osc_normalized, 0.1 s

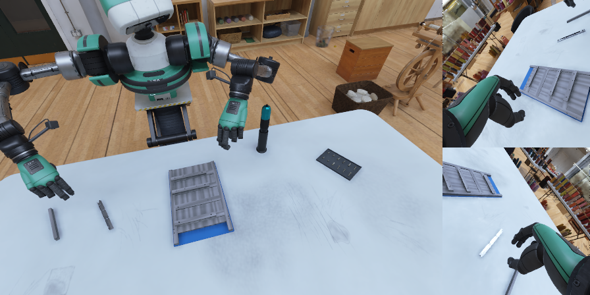R 518 -320 152, 0 0 -100, 82 57 0, 30, tips 15 24 125, 24 69 126, 7 69 125, -10 40 66, -22 39 60. L 519 219 233, 0 0 -100, -82 58 0, 31, tips 15 -24 124, 24 -70 126, 6 -70 126, -10 -40 66, -21 -40 59. Base. Camera 998 112 694, -69 12 -71, 22 97 -5

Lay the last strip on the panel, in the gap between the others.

[0.001, -0.014, -0.012, 0.000, 0.000, 0.042, 0.38, 0.000, 0.000, 0.000, 0.000, 0.000, 0.000, 0.000, 0.000, 0.000, 0.000, 0.000, 0.000, 0.000, 0.000, 0.000, 0.000, 0.000, 0.000, 0.000, 0.000, 0.000, 0.35, 0.000, 0.000, 0.000, 0.000, 0.000, 0.000, 0.000, 0.000, 0.000, 0.000, 0.000, 0.000, 0.000, 0.000, 0.000, 0.000, 0.000, 0.000]
